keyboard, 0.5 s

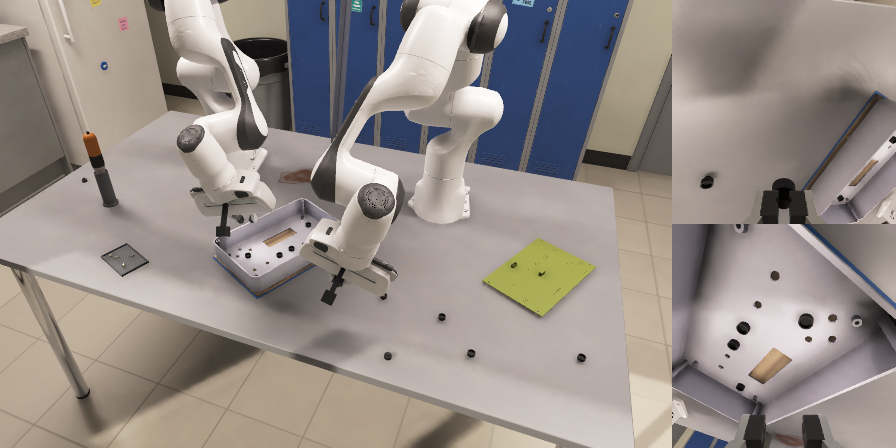R -235 755 1051, 29 93 22, -94 24 24, 24. L 1 757 821, -24 93 28, -89 -32 32, 7. Camera 880, 0 59 81, 100 1 0

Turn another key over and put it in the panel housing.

R> d7 r55 w14 k2 e6 l18 L> a26 r53 w69 i10 q2 j18 x7
